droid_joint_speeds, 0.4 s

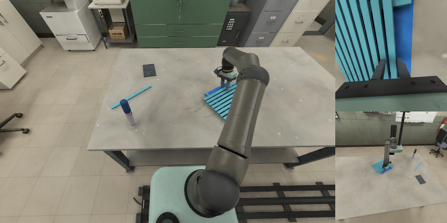R joints 29 65 25 52 -35 81 -126, 647 -255 33, -24 -15 -96, 82 50 -28, 30. Torso joints 430. Base. Camera 5 149 671, 57 -1 -82, -2 -100 0

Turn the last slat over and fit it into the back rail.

[-0.07, -0.17, 0.01, 0.13, 0.01, -0.01, 0.11, 0.68, 0.000, 0.000, 0.000, 0.000]
